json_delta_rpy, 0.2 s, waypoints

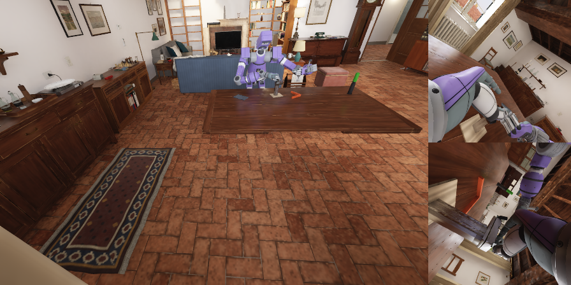R 531 145 931, 97 23 -7, -23 97 2, 7, tips 15 33 124, 15 64 125, 7 45 63, -10 43 56. L 522 293 1019, -27 -95 -13, -96 28 -2, 24, tips 15 -20 124, 15 -74 125, 6 -44 75, -10 -40 66. Base. Camera 2536 -363 1571, -80 -9 -59, -7 100 -5

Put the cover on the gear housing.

{"right": {"position": {"x": 0.0, "y": 0.0, "z": -1.9}, "grip": 0.00, "thumb": {"thumb_x": 1.4, "thumb_y": 12.1, "thumb_z": -4.1}, "index": {"index_x": 1.7, "index_y": -12.2, "index_z": -3.6}, "middle": {"middle_x": 0.0, "middle_y": -0.2, "middle_z": 0.6}, "ring": {"ring_x": 0.0, "ring_y": -0.3, "ring_z": 0.1}}, "left": {"position": {"x": -0.3, "y": -0.2, "z": -0.2}, "rotation": {"roll": -0.2, "pitch": -0.2, "yaw": 0.1}, "grip": 0.26, "thumb": {"thumb_x": 0.1, "thumb_y": -0.4, "thumb_z": 0.1}, "index": {"index_x": -0.1, "index_y": 0.0, "index_z": 0.0}, "middle": {"middle_x": -0.1, "middle_y": 0.1, "middle_z": 0.6}, "ring": {"ring_x": 0.0, "ring_y": 0.1, "ring_z": 0.0}}, "base": {"forward": 0.0, "left": 0.2, "turn_left": 0.0}}
